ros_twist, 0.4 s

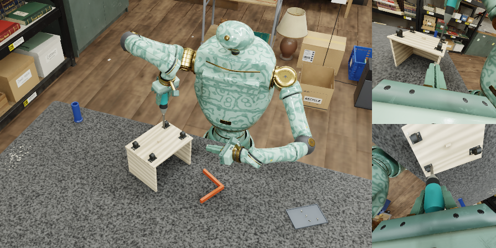R 419 -238 1087, -11 -21 -97, 87 -50 1, 37. L 491 5 946, -17 -96 -24, -98 17 0, 2. Base. Camera 1602 268 2087, -71 -24 -66, -33 94 2

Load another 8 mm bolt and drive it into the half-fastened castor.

right_twist: {linear: {x: 0.007, y: 0.000, z: 0.123}, angular: {x: 0.00, y: 0.00, z: 0.00}}
right_gripper: {position: 0.000}
left_twist: {linear: {x: 0.000, y: 0.000, z: 0.000}, angular: {x: 0.00, y: 0.00, z: 0.00}}
left_gripper: {position: 0.000}
cmd_vel: {linear: {x: 0.000, y: 0.000}, angular: {z: 0.000}}
